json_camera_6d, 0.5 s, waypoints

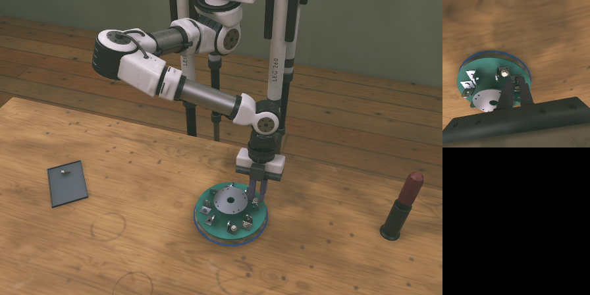R 91 123 1036, -4 85 52, 95 19 -23, 14. Base. Camera 869, -1 -71 -70
{"arm": {"position": [0.091, 0.123, 1.036], "rotation": [0.295, -0.489, 0.821, 0.955, 0.186, -0.233], "gripper": 0.014}, "base": [0.000, 0.000, 0.000]}

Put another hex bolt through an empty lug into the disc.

{"arm": {"position": [0.092, 0.130, 1.040], "rotation": [0.295, -0.489, 0.821, 0.955, 0.186, -0.232], "gripper": 0.000}, "base": [0.000, 0.000, 0.000]}
